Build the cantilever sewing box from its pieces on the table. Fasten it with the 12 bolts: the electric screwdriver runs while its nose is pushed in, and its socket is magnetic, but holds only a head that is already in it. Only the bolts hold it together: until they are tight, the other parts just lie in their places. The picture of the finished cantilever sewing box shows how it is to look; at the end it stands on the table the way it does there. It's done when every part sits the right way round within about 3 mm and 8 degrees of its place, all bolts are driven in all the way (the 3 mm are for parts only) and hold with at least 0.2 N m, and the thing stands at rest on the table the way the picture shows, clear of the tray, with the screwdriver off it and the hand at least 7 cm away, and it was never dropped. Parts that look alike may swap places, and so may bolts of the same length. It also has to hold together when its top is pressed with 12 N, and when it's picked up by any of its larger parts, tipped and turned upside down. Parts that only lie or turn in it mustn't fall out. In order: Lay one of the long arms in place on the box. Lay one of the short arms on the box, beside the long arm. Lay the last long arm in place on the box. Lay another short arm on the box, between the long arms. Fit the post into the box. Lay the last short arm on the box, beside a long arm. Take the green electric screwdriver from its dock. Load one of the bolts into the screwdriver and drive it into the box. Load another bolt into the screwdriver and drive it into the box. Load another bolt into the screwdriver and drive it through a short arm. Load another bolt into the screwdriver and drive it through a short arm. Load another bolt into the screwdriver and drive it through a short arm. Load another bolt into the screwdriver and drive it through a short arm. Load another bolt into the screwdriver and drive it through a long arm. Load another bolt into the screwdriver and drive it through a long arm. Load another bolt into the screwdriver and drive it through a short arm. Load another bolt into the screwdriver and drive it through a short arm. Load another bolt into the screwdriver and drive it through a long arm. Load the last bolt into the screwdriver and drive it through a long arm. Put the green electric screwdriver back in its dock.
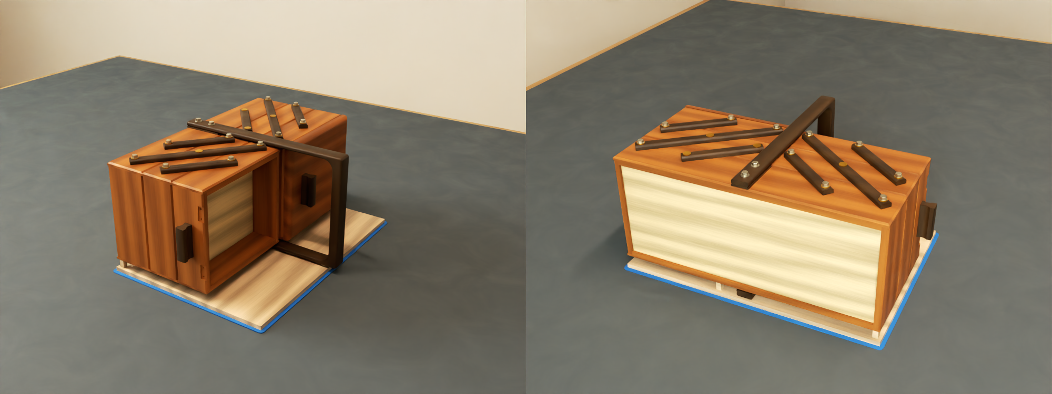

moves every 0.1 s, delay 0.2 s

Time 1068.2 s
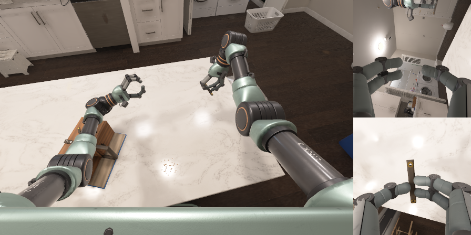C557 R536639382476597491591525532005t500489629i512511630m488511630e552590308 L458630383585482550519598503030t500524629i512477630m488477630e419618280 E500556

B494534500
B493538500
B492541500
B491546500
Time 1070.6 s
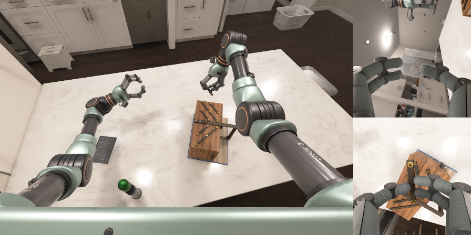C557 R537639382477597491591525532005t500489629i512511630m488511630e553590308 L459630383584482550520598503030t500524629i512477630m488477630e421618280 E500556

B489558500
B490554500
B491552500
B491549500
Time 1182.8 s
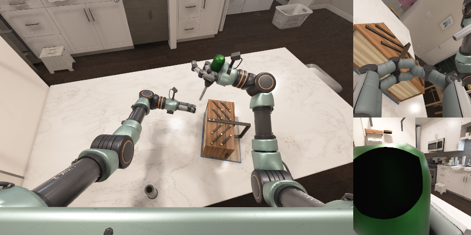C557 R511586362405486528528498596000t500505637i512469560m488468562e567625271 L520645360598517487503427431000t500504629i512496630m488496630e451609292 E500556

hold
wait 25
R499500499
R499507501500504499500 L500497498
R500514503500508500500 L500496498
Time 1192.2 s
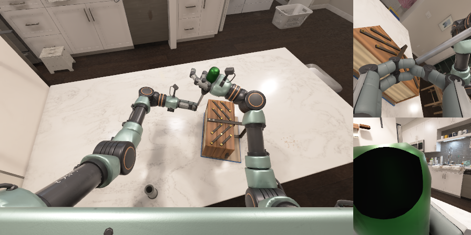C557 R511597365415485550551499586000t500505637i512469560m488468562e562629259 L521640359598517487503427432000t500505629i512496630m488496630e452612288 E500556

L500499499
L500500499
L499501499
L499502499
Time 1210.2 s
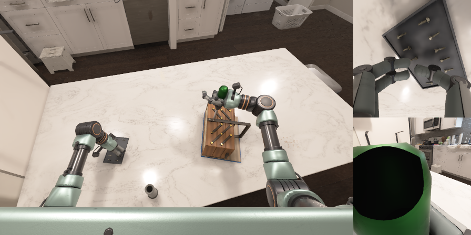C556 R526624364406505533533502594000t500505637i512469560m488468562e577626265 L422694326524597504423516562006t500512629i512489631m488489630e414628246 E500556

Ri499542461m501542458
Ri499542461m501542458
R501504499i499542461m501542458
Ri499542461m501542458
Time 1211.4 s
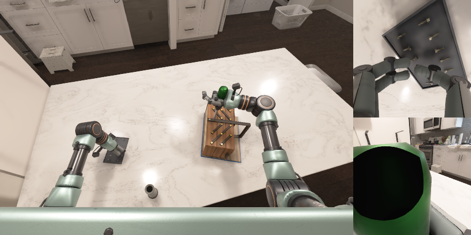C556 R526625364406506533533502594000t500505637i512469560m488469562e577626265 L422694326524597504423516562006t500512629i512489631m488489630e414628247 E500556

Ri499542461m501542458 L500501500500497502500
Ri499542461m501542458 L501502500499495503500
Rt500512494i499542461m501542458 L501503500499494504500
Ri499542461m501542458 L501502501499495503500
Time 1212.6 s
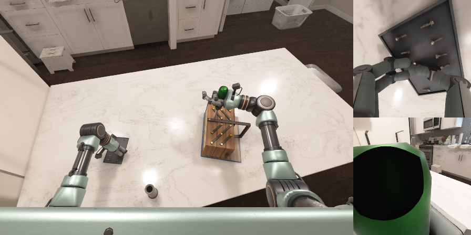C556 R526625364406506533533502594000t500506637i512469560m488469562e577626265 L422698326518598504417513555006t500512629i512489631m488489630e417629247 E500556

Ri499542461m501542458 L501502500
Ri499542461m501542458 L501499500
R501505499i499542461m501542458 L501499499
Ri499542461m501542458
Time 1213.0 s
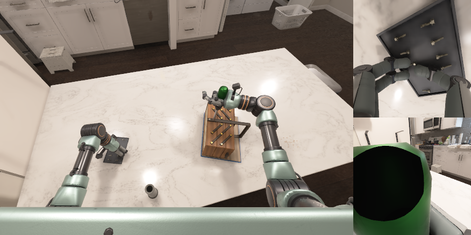C556 R526625364406506533533502594000t500506637i512469560m488469562e577626265 L422698327518598504417513555005t500511629i512489630m488489630e417629247 E500556

Ri499542461m501542458
Ri499542461m501542458
Ri499542461m501542458
Ri499542461m501542458
Ri499542461m501542458 Lt500501501
Ri499542461m501542458
Ri499542461m501542458
Ri499542461m501542458 L500500500
Ri499542461m501542458 Lt500499500i500501500
Ri499542461m501542458 Lt500498499i500502499m500502499
Ri499542461m501542458 Lt500497498i500503498m500503498
Ri499542461m501542458 Lt500496498i500504498m500504498
Ri499542461m501542458 L501500500m500503499
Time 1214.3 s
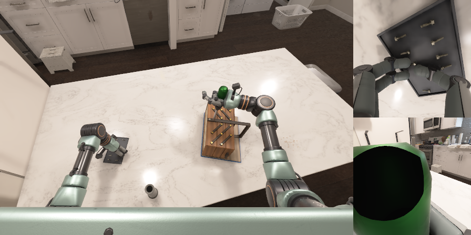C556 R526625364406506533533502594000t500506637i512469560m488469562e577626265 L421698327518598504417513555005t500511629i512490630m488489630e417629247 E500556

Ri499542461m501542458 Lt500497499
Ri499542461m501542458 L501500500i500502500m500502500
Ri499542461m501542458 Lt500498500
Ri499542461m501542458 L501500499i500502500m500502500
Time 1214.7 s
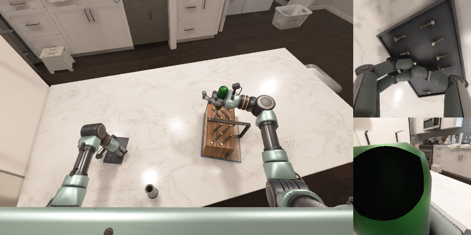C556 R526625364406506533533502594000t500506637i512469560m488469562e577626265 L422699327518598504417513555000t500507627i512493629m488493628e417629247 E500556

Ri499542461m501542458 L500501499t500498500i500502500
Ri499542461m501542458 Lt500500501i500501501m500500501
Ri499542461m501542458 L500501500m500500501
Ri499542461m501542458
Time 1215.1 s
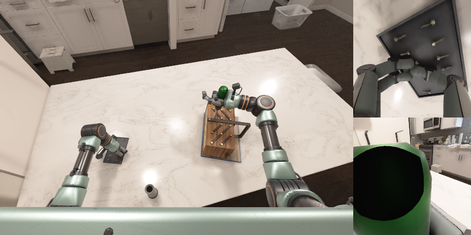C556 R526625364406506533533502594000t500506637i512469560m488469562e577626265 L422699327518598504417513555000t500506627i512495628m488495629e417629247 E500556

Ri499542461m501542458 Lm500501500
Ri499542461m501542458 L500500500t500499500
Ri499542461m501542458
Ri499542461m501542458
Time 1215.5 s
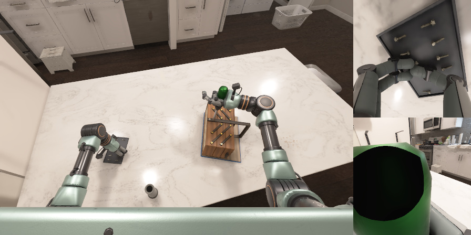C556 R526625364406506533533502594000t500506637i512469560m488469562e577626265 L421699327518598504417513555000t500506628i512495629m488494630e417629247 E500556

Ri499542461m501542458
Ri499542461m501542458
Ri499542461m501542458 Lm500501500
Ri499542461m501542458
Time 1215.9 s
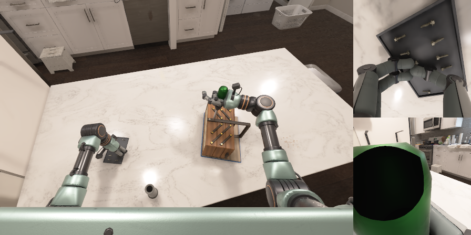C556 R526625364406506533533502594000t500506637i512469560m488469562e577626265 L421699327518598504417513555000t500506628i512495629m488495630e417629247 E500556

Ri499542461m501542458
Ri499542461m501542458
Ri499542461m501542458
Ri499542461m501542458
Ri499542461m501542458 Li500501500
Ri499542461m501542458
Ri499542461m501542458
Ri499542461m501542458
Ri499542461m501542458
Ri499542461m501542458
Ri499542461m501542458
Ri499542461m501542458
Ri499542461m501542458
Ri499542461m501542458
Ri499542461m501542458
Ri499542461m501542458
Ri499542461m501542458
Ri499542461m501542458
Ri499542461m501542458
Ri499542461m501542458
Ri499542461m501542458
Ri499542461m501542458
Ri499542461m501542458
Ri499542461m501542458
Ri499542461m501542458
Ri499542461m501542458
Ri499542461m501542458
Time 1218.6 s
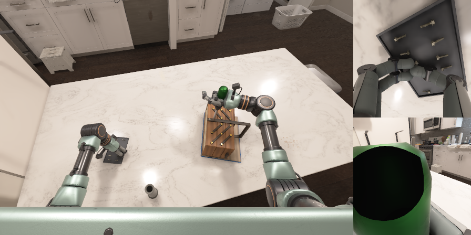C556 R526625364406506533533502594000t500506637i512469560m488469562e577626265 L421699327518598504417513555000t500506628i512495629m488495630e417629247 E500556

Ri499542461m501542458
Ri499542461m501542458
Ri499542461m501542458
Ri499542461m501542458
Ri499542461m501542458
Ri499542461m501542458
R502504498i499542461m501542458
R502500498i499542461m501542458 L501499499
R502497498i499542461m501542458 L501498499
R502495498i499542461m501542458 L501496499
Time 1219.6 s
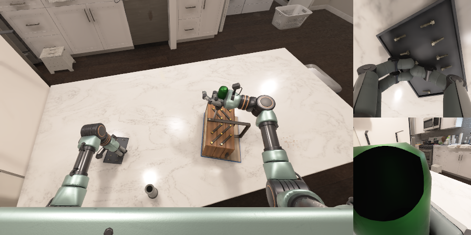C556 R526625364406506533533502594000t500506637i512469560m488469562e577626265 L421699327518598504417513555000t500506628i512495629m488495630e417629247 E500556

R502493498i499542461m501542458 L501494500
R501490498i499542461m501542458 L500491500
R500486499i499542461m501542458 L499489499i500501500
R500485498i499542461m501542458 L499488498
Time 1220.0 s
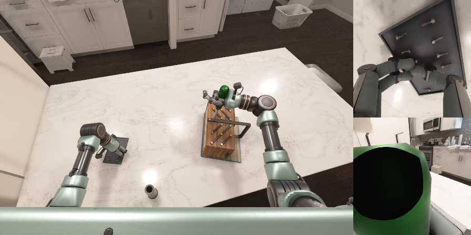C557 R526623363406504533533502594000t500506637i512469560m488469562e578625263 L422697326518598504417513555000t500506628i512495629m488495630e417629246 E500556

R498483498500500500500i499542461m501542458 L502487499499498500500
R494479499501499501500i499542461m501542458 L509489501495493498500
R490474499502499502500i499542461m501542458 L517490504491488496500i500501500
R486469499502498503500i499542461m501542458 L523489507487484494500
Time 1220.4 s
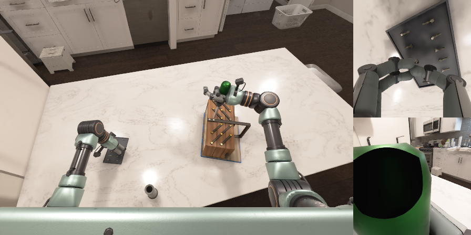C556 R526616363406503533533502594000t500506637i512469560m488469562e578625264 L422692326518598503416514552000t500506628i512495629m488495630e415629246 E500556

R483464498503498504500i499542461m501542458 L526486509485481493500
R481460498503498505500i499542461m501542458 L528485510483479493500
R482461497503498505500i499542461m501542458 L529485509482479494500t500498499m500501499
R484464497503499504500i499542461m501543458 L530485510481478495500
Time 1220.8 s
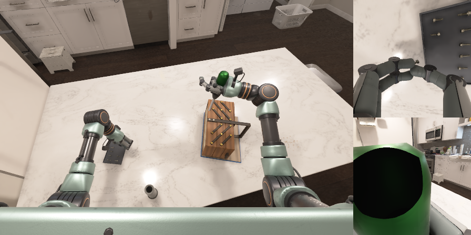C557 R519603363405496531531500595000t500506637i512469560m488469562e575625267 L433687329528595490408530525000t500506628i512496630m488495630e421629255 E500556

R488472497502499503500i499542461m501542458 L531486510481478495500
R490478497502499503500i499542461m501542458 L533485510481479495500
R492484497i499542461m501542458 L533484510481479495500t500498499i500502499m500502499
Ri499542461m501542458 L533484510480479496500t500497499
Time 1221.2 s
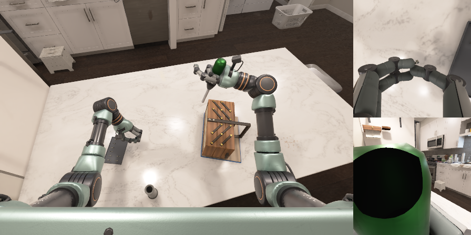C557 R513589362405488528529499596000t500506637i512469560m488469562e569625270 L447680333542587475409539485000t500505628i512496630m488495629e427625269 E500556

R499497498i499542461m501542458 L531484510480480497500t500497498i500503499m500503499
Ri499542461m501542458 L532483509479480497500
Ri499542461m501542458 L533483507479480497500t500497498
Ri499542461m501542458 L532483506479480497500
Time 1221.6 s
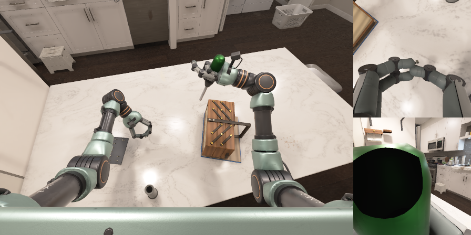C557 R511586362405487528529498596000t500506637i512469560m488469562e567624271 L462673338556575465422533447000t500505628i512496630m488496629e432620280 E500556

Ri499542461m501542458 L533483506479480498500
Ri499542461m501542458 L534484505479481498500
Ri499542461m501542458 L534485505479481497500
Ri499542461m501542458 L534484508479481497500
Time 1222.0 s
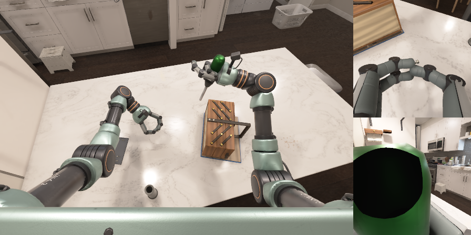C557 R511586362405487528529498596000t500506637i512469560m488469562e567625271 L478665341569561461443513419000t500505628i512496630m488496629e437615287 E500556

Ri499542461m501542458 L533483510478481497500
Ri499542461m501542458 L532482510477482497500
Ri499542461m501542458 L532483510477482497500
Ri499542461m501542458 L531484511477483497500
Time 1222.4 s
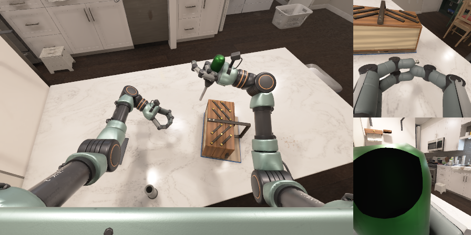C557 R511586362405487528529498596000t500506637i512469560m488469562e567625271 L493657346582545465468486406000t500505628i512496630m488496629e441612290 E500556

Ri499542461m501542458 L532484512477483496500
Ri499542461m501542458 L531485511477484496500
Ri499542461m501542458 L529486509478485496500
Ri499542461m501542458 L524487508481487497500
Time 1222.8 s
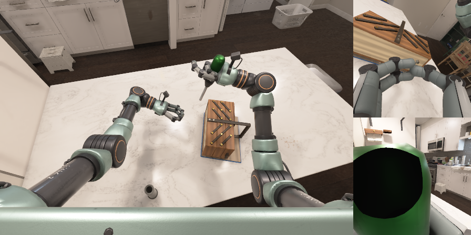C557 R511586362405486528529498596000t500506637i512469560m488469562e567625271 L505651352591531472487458410000t500505628i512496630m488496629e445610292 E500556

Ri499542461m501542458 L521488506484489497500
Ri499542461m501542458 L517491505487491497500
Ri499542461m501542458 L512494504490494498500
Ri499542461m501542458 L505496501495497499500
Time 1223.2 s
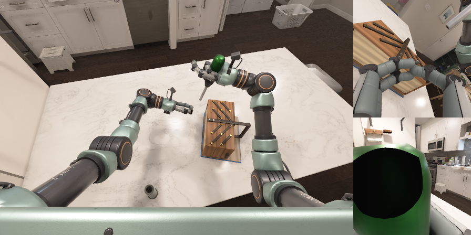C557 R511586362405486528529498596000t500506637i512469560m488469562e567625271 L518645358597519484501432427000t500505628i512496630m488496629e450610291 E500556

Ri499542461m501542458
Ri499542461m501542458
Ri499542461m501542458
Ri499542461m501542458
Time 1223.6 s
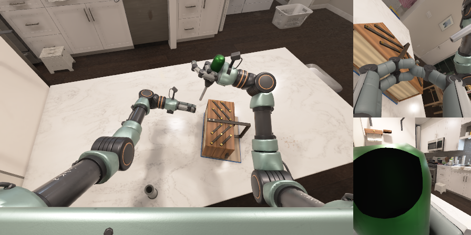C557 R511586362405486528529498596000t500506637i512469560m488469562e567625271 L520644359598517487503427432000t500505628i512496630m488496629e451610291 E500556

Ri499542461m501542458
Ri499542461m501542458
Ri499542461m501542458
Ri499542461m501542458
Ri499542461m501542458
Ri499542461m501542458
Ri499542461m501542458
Ri499542461m501542458
Ri499542461m501542458
Ri499542461m501542458
Ri499542461m501542458
Ri499542461m501542458
Ri499542461m501542458
Ri499542461m501542458
Ri499542461m501542458
Ri499542461m501542458
Ri499542461m501542458
Ri499542461m501542458
Ri499542461m501542458
Ri499542461m501542458
Ri499542461m501542458
Ri499542461m501542458
Ri499542461m501542458
Ri499542461m501542458
Ri499542461m501542458
Ri499542461m501542458
Ri499542461m501542458
Ri499542461m501542458
Ri499542461m501542458
Ri499542461m501542458
Ri499542461m501542458
Ri499542461m501542458
Ri499542461m501542458
Ri499542461m501542458
Ri499542461m501542458
Ri499542461m501542458
R499500498i499542461m501542458
R498506498501499499500i499542461m501542458 L500498498
R497512498i499542461m501542458 L500497498
R497514497502499499500i499542461m501542458 L500497498
R496512496i499542461m501542458 L499497498
